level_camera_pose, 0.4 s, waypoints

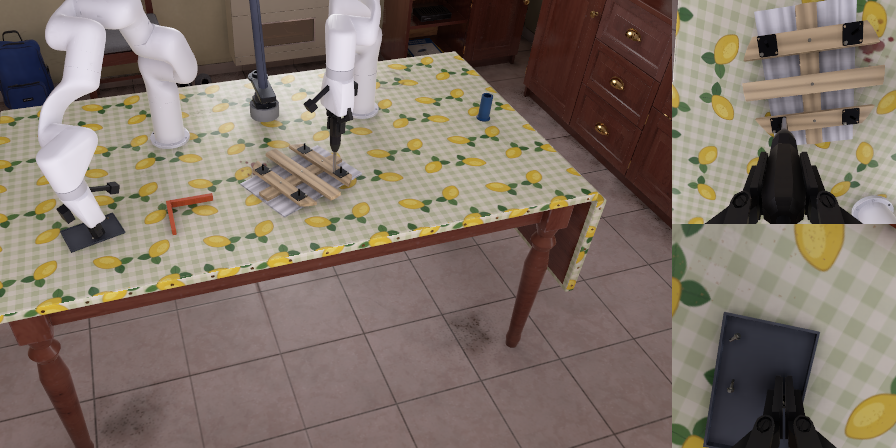R -610 1171 1326, 14 98 14, 72 0 -70, 2. L 27 1000 1604, -3 100 -3, -59 1 81, 31. Camera 1961, 2 65 76, 100 -3 0
R347793582514598514572500430002 L507750651497600497441501581031

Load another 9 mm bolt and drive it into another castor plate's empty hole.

R349786582516598515569500427000 L507751651497600497441501581000
